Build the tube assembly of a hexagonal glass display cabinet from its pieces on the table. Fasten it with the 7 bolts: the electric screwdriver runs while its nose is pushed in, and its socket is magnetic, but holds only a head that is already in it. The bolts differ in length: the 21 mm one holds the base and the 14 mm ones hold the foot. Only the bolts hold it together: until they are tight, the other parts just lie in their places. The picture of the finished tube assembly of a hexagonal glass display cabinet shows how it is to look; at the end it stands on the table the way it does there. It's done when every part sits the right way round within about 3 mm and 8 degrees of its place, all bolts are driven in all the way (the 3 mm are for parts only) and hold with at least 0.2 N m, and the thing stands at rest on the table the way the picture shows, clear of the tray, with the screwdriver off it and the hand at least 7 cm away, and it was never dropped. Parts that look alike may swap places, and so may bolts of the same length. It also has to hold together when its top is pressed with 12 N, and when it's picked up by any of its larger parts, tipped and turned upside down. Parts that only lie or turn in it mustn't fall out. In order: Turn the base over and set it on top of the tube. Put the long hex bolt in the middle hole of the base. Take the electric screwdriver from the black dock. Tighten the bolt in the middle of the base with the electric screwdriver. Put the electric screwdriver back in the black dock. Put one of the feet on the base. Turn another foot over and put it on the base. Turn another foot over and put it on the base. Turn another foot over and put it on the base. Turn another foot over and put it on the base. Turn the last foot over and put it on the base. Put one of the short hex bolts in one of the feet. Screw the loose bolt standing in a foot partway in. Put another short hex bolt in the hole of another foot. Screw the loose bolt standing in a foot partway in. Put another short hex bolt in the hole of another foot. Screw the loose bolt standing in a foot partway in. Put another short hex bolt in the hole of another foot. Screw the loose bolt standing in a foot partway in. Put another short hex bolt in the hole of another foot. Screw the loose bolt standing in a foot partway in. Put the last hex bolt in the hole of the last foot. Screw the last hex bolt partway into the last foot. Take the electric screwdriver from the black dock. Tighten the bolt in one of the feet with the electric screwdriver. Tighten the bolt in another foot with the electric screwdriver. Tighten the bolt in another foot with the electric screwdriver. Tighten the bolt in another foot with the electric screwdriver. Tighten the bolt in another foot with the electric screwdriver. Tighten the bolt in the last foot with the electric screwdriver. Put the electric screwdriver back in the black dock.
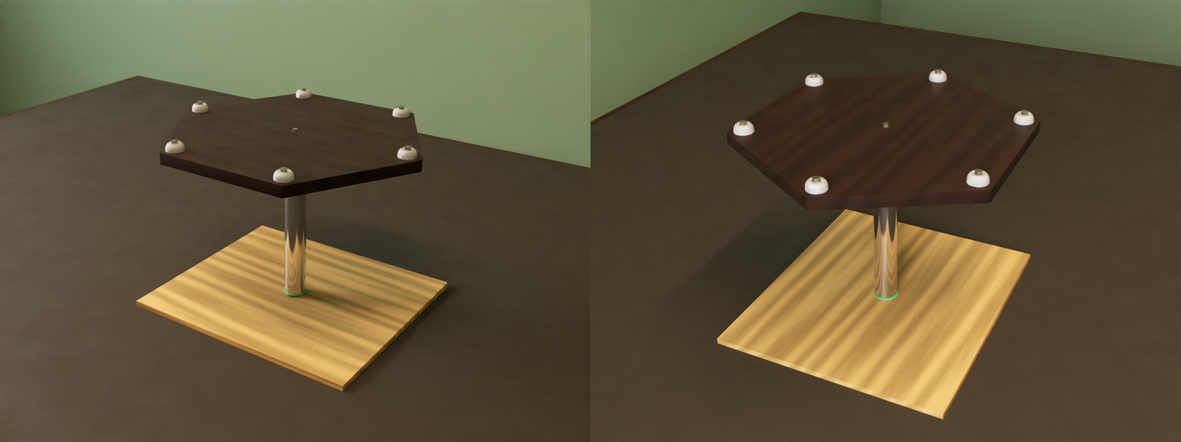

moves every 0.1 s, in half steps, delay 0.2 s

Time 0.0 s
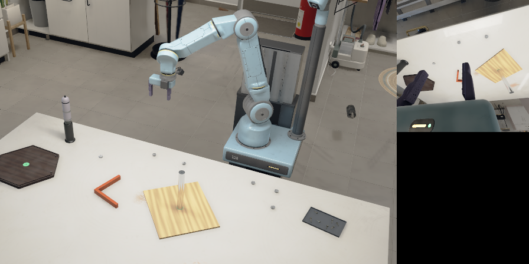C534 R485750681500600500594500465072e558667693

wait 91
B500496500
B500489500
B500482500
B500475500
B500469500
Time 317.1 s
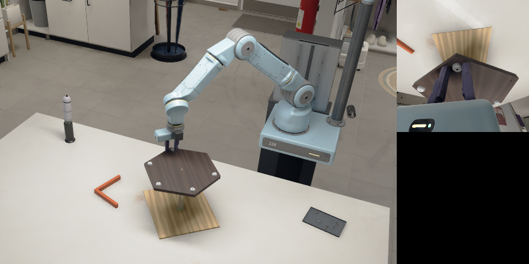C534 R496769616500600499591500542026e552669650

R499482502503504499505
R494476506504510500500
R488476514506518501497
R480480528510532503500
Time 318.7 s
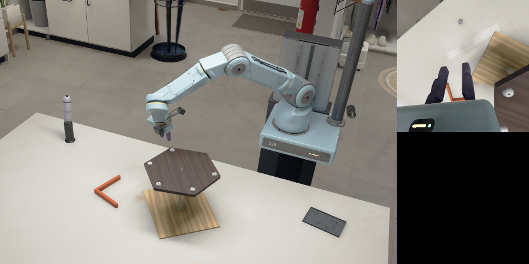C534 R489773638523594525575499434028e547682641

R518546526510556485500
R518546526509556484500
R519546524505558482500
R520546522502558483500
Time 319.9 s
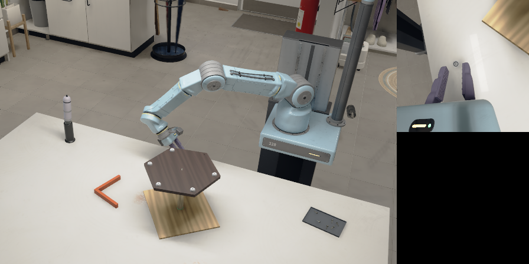C534 R501802653561573470457499410028e529707657

R504534509497524494500
R502524505497514496500
R502514501
hold
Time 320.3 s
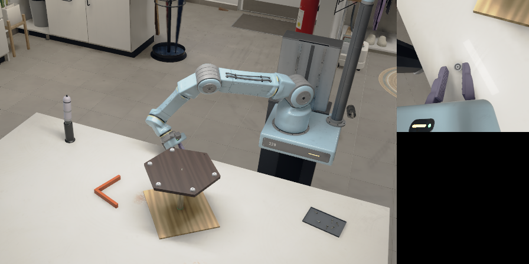C534 R503810655556568453436500423028e526714663

R500502500
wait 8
R501502498
R505508498
R508514498
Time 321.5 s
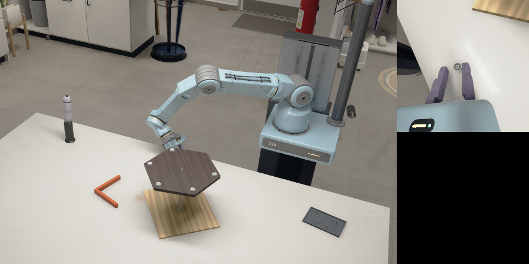C534 R503812655556568452435500424028e525715664

R508520498
R506520497
R504514497
R500508500
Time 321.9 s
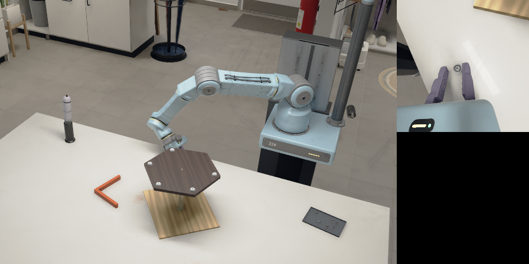C534 R504814655556568452435500424028e525717663

R501504503
R503502504
hold
hold
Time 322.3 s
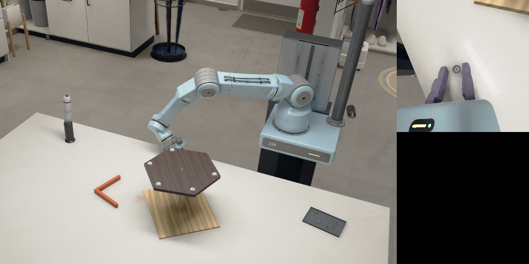C534 R505817655556568452435500424028e525719663

R500500500502500501487
hold
R500498500500500500500
hold
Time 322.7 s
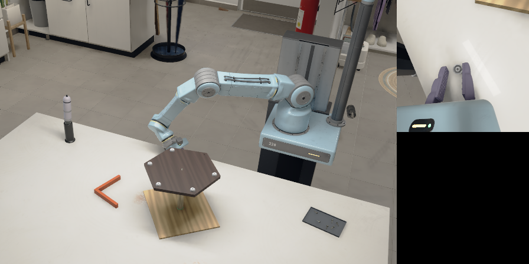C534 R505817655556568452435500424024e525718663

hold
R500500500500500500496
hold
hold
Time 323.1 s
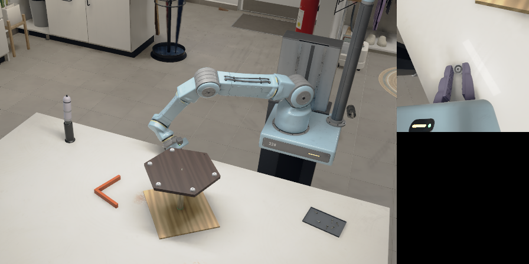C534 R505817655556568452435500424018e525718663

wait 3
R500500500503500504500
R499498497509500509500
R499496497516500520500
R501494498525500529500
R502494501530500537500
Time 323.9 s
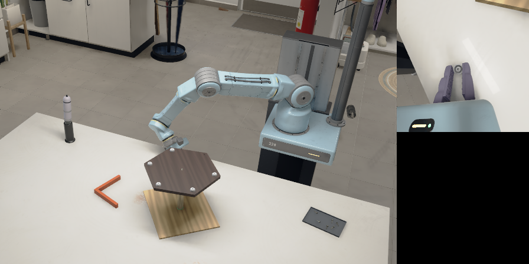C534 R505816655553571454435500424018e525716661

R500496500532500538500
R499500502534500539500e550464416
R499502502534500539500
R498502499533500540500
